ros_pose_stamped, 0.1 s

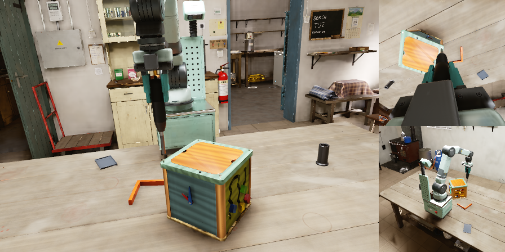R 446 -120 389, 1 0 -100, -20 -98 -1, 35. Camera 1130 -139 536, -94 14 -33, 16 98 -6
pose: {position: {x: 0.4455, y: -0.1204, z: 0.3891}, orientation: {x: -0.995, y: 0.101, z: -0.003, w: 0.003}}
gripper: {position: 0.0350}

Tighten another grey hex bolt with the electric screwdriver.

pose: {position: {x: 0.4456, y: -0.1202, z: 0.3892}, orientation: {x: -0.995, y: 0.101, z: -0.001, w: 0.002}}
gripper: {position: 0.0250}
